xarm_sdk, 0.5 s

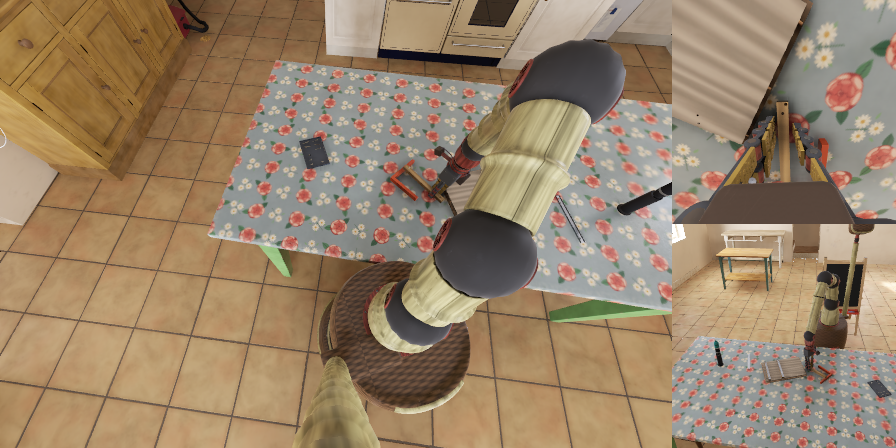R 401 -351 790, 9 4 -100, -42 91 0, 28. Base. Camera 32 168 1644, 38 -13 -91, -31 -95 0
arm.set_servo_cartesian([401.3, -351.3, 789.6, 180.0, 5.7, -155.2])
arm.set_gripper_position(180)
base.move(0.0, 0.0, 0.0)

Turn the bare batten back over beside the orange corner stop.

arm.set_servo_cartesian([401.5, -351.1, 789.4, 180.1, 5.7, -155.2])
arm.set_gripper_position(0)
